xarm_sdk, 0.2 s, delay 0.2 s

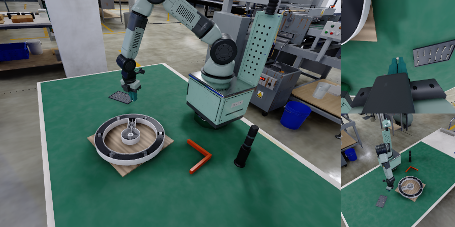R 342 -282 68, -16 -11 -98, 49 -87 2, 6. Camera 659 572 616, -45 -68 -58, -85 52 6
arm.set_servo_cartesian([341.8, -281.8, 68.0, 178.9, 11.5, 29.4])
arm.set_gripper_position(54)

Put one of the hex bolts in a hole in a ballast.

arm.set_servo_cartesian([345.9, -232.4, 73.7, 178.8, -5.5, 29.4])
arm.set_gripper_position(3)
